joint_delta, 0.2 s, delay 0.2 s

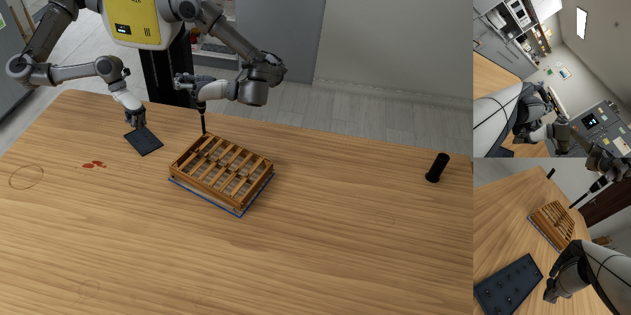R joints 63 24 -76 124 36 -77 34, 475 125 862, 21 -12 -97, 32 95 -4, 0, tips 18 41 122, 19 60 124, 7 47 79, -11 44 71. L joints 9 57 23 106 147 -78 39, 460 346 1126, -49 -87 8, -87 50 0, 0, tips 25 -82 121, 26 -86 104, 5 -35 66, -13 -35 63. Torso joints 668. Base. Camera 1395 764 1816, -66 -18 -73, -25 97 -1

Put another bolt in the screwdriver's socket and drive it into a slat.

R422513535484541526591500t500500500i500499500m500500501r500501499 L429507589406473477456500t503487489i499506500m500496494r500498496 T501 B500500500
